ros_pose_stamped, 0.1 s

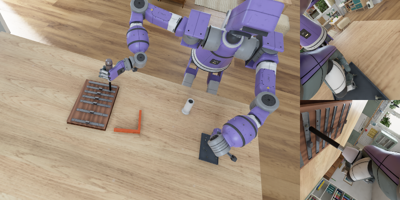R 398 -600 162, 2 -99 -13, 99 3 -10, 0, tips 35 62 104, 20 36 70, 5 35 70, -9 32 65. L 515 76 13, -8 3 -100, 95 -29 -8, 0, tips 17 -36 106, 18 -58 108, 6 -43 74, -10 -40 66. Base. Camera 1021 -255 902, -59 -5 -81, -26 96 13
right_pose: {position: {x: 0.3983, y: -0.5996, z: 0.1620}, orientation: {x: 0.501, y: 0.562, z: -0.484, w: 0.446}}
right_gripper: {position: 0.0000}
right_thumb: {thumb_x: 0.0350, thumb_y: 0.0620, thumb_z: 0.1036}
right_index: {index_x: 0.0198, index_y: 0.0357, index_z: 0.0699}
right_middle: {middle_x: 0.0055, middle_y: 0.0355, middle_z: 0.0695}
right_ring: {ring_x: -0.0092, ring_y: 0.0316, ring_z: 0.0645}
left_pose: {position: {x: 0.5155, y: 0.0757, z: 0.0130}, orientation: {x: -0.804, y: -0.593, z: 0.023, w: 0.034}}
left_gripper: {position: 0.0000}
left_thumb: {thumb_x: 0.0172, thumb_y: -0.0359, thumb_z: 0.1060}
left_index: {index_x: 0.0183, index_y: -0.0583, index_z: 0.1076}
left_middle: {middle_x: 0.0062, middle_y: -0.0433, middle_z: 0.0743}
left_ring: {ring_x: -0.0103, ring_y: -0.0400, ring_z: 0.0658}
base: {forward: 0.0000, left: 0.0000, turn_left: 0.000}

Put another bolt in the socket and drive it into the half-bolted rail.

right_pose: {position: {x: 0.3981, y: -0.5993, z: 0.1626}, orientation: {x: 0.503, y: 0.563, z: -0.482, w: 0.445}}
right_thumb: {thumb_x: 0.0339, thumb_y: 0.0645, thumb_z: 0.1022}
right_index: {index_x: 0.0215, index_y: 0.0468, index_z: 0.0580}
right_middle: {middle_x: 0.0061, middle_y: 0.0426, middle_z: 0.0556}
right_ring: {ring_x: -0.0093, ring_y: 0.0408, ring_z: 0.0527}
left_pose: {position: {x: 0.5181, y: 0.0794, z: 0.0097}, orientation: {x: -0.807, y: -0.589, z: 0.026, w: 0.036}}
left_thumb: {thumb_x: 0.0173, thumb_y: -0.0357, thumb_z: 0.1061}
left_index: {index_x: 0.0180, index_y: -0.0584, index_z: 0.1075}
left_middle: {middle_x: 0.0062, middle_y: -0.0433, middle_z: 0.0744}
left_ring: {ring_x: -0.0095, ring_y: -0.0402, ring_z: 0.0657}
base: {forward: -0.0001, left: -0.0001, turn_left: 0.000}
